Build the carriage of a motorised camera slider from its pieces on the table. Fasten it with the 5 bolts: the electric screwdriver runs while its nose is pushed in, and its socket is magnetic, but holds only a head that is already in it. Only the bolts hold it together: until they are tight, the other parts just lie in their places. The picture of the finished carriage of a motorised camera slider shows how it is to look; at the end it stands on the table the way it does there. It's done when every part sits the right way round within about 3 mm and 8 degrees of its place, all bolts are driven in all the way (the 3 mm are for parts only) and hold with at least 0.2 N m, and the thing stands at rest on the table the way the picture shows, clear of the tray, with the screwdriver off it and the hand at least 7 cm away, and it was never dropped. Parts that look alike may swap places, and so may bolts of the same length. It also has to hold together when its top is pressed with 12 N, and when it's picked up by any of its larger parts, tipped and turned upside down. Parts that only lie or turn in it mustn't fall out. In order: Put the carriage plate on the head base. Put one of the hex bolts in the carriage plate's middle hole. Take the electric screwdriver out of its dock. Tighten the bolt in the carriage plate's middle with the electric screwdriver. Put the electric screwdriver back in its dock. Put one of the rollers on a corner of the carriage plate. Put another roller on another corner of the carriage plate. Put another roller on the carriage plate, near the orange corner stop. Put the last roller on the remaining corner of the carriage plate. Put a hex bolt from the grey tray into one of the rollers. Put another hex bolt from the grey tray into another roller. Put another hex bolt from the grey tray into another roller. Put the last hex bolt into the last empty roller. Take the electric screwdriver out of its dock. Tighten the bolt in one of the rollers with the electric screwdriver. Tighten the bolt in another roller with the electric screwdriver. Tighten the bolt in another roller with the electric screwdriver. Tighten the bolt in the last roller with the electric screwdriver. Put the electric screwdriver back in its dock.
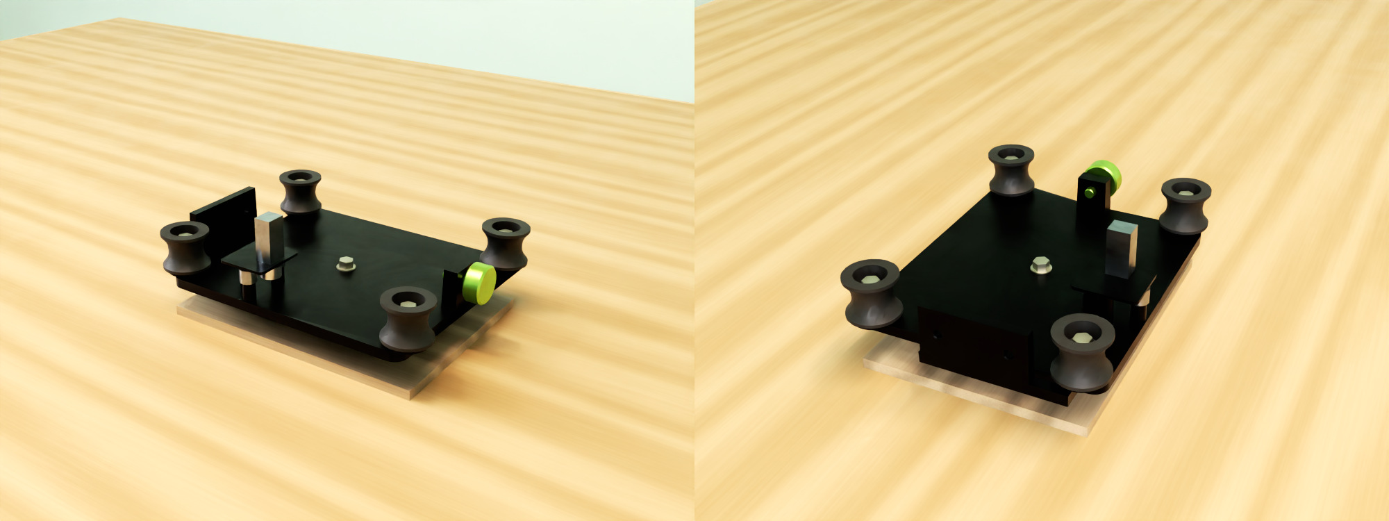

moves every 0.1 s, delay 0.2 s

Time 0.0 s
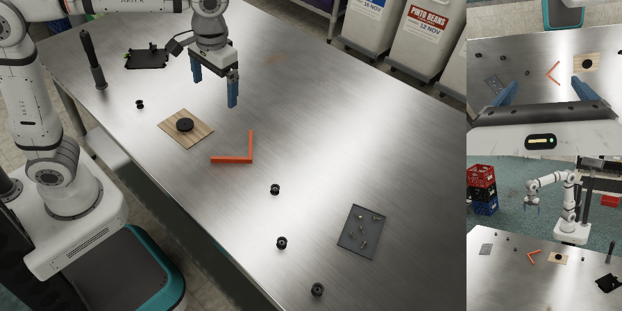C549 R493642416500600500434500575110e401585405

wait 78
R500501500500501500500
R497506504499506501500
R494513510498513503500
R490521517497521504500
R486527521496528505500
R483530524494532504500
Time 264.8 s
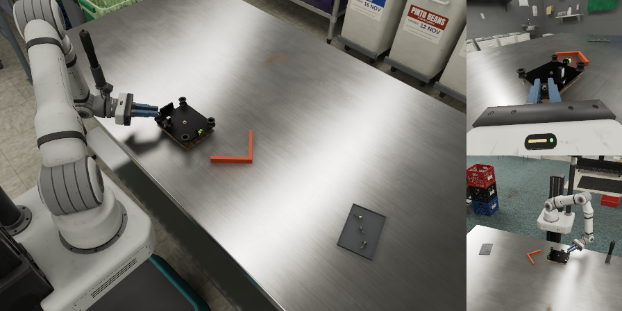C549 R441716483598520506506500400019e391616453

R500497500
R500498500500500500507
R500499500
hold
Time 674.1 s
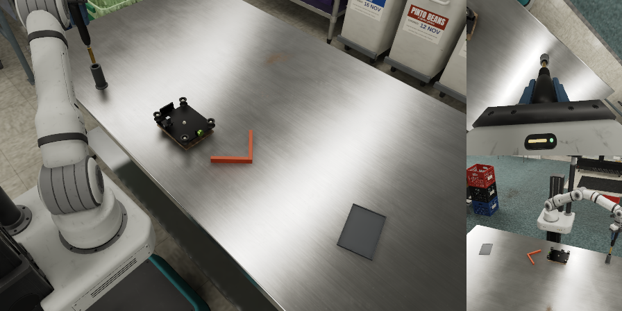C549 R377667539500600500400500509034e398606449

hold
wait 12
R500503499
R499511499
R499520499
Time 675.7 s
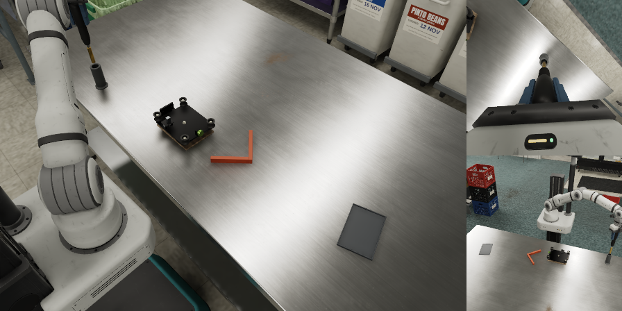C549 R377667539500600500400500509034e398606449

R500526499
R501528499
R501527500
R500525500
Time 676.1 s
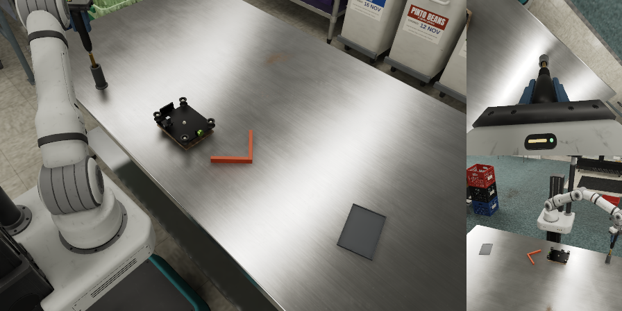C549 R377675539500600500400500509034e398606449

R500524500
R500520500
R500516500
R500510500
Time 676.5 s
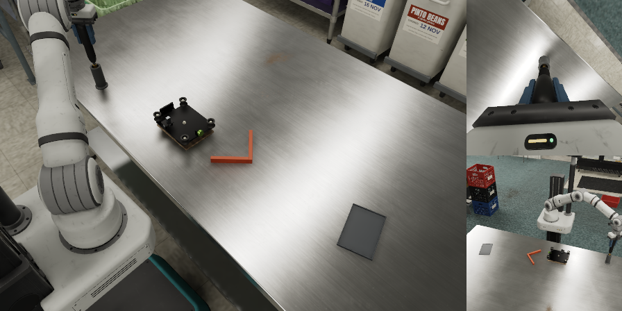C549 R377686539500600500400500509034e398609450

hold
hold
R500498499
hold
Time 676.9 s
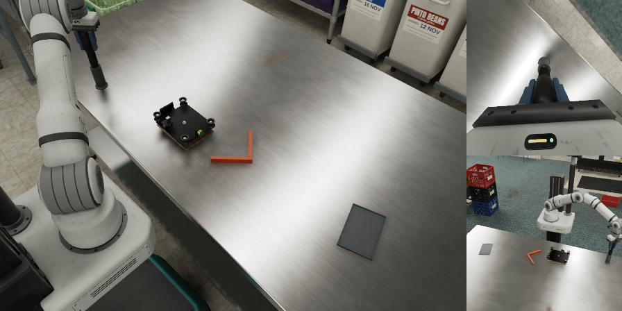C549 R377692539500600500400500509034e398610451

hold
R500499500
R500500500
R500501499
R500501499
R500500499
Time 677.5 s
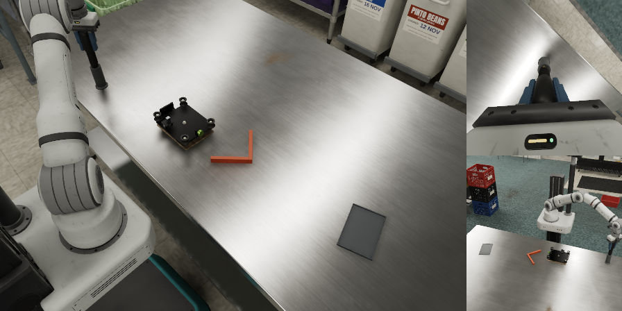C549 R377692539500600500400500509034e398610451

R500500499
R500501499
R500499500
hold
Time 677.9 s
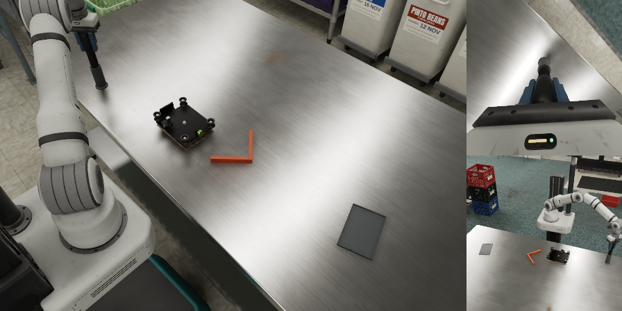C549 R377693539500600501400500509034e398610451

hold
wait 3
R500499499500500500522
hold
hold
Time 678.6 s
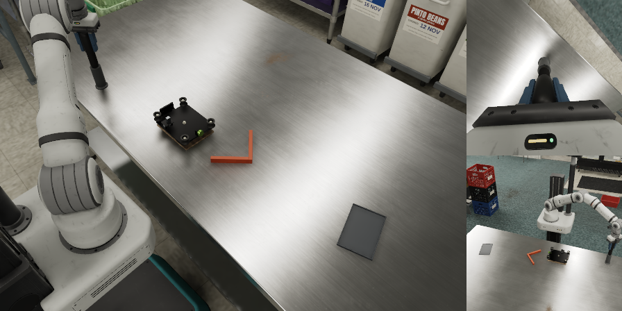C549 R377693539500600500400500509034e398610451

hold
hold
hold
hold
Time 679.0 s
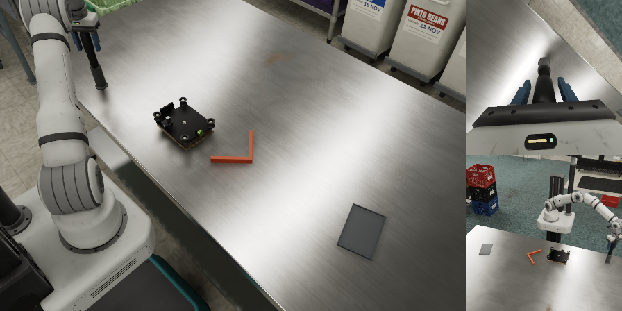C549 R377692539500600500400500509056e398610451

hold
hold
R500500500
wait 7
R500496500
R500486500
R500475500
R500464500
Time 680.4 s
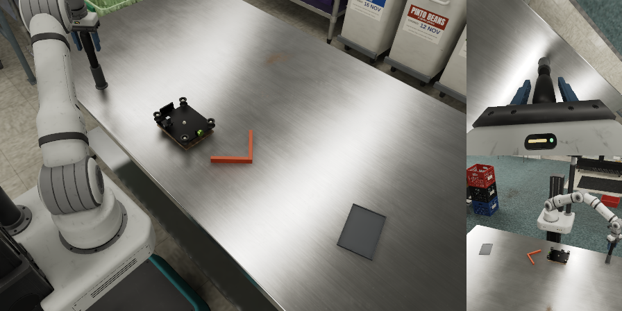C549 R377691539500600500400500509056e398610451

R501459500
R501458500
R500463500
R500473500
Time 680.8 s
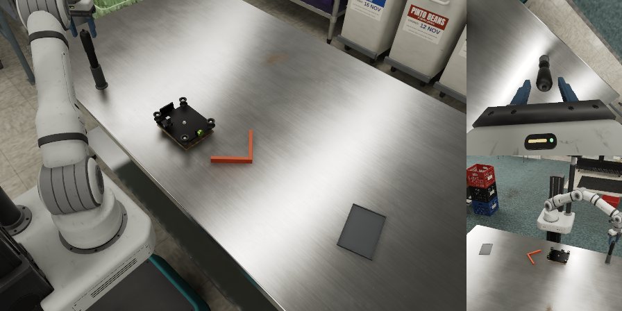C549 R378674539500600500400500509056e398606449

R500483500
R500492500
hold
hold
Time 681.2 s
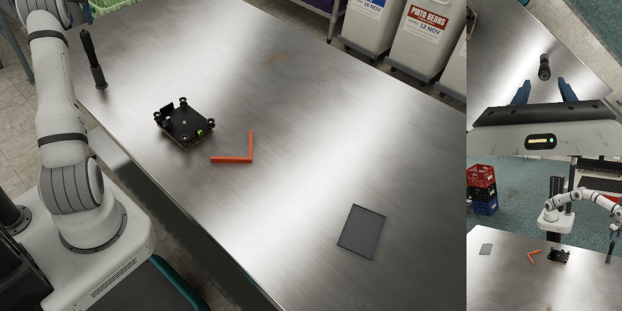C549 R378666539500600500400500509056e398606449

hold
hold
hold
hold
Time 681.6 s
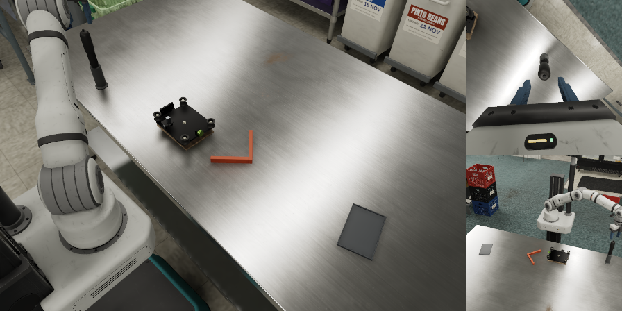C549 R378666539500600500400500509056e398606449

hold
hold
hold
hold
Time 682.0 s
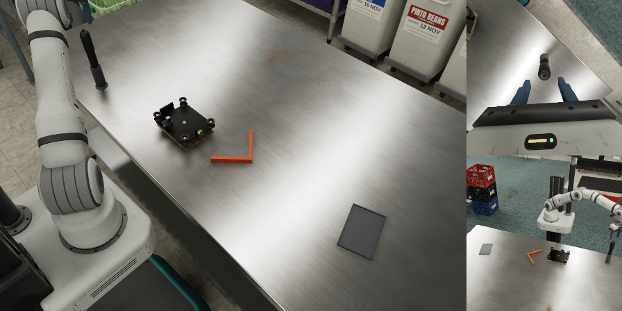C549 R378666539500600500400500509056e398606449

done
